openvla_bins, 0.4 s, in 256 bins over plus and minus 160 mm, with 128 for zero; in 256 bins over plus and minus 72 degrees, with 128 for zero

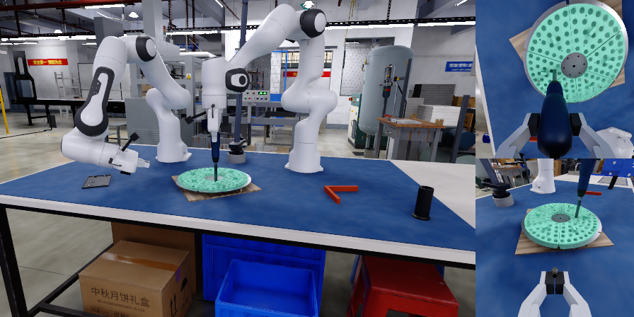R -354 22 1046, 90 24 37, 32 24 -92, 2. L -86 -79 1020, 0 97 25, -3 -25 97, 36. Camera 380, 1 -97 -24

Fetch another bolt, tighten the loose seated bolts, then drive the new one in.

149 125 127 132 135 118 0 128 128 128 128 128 128 85
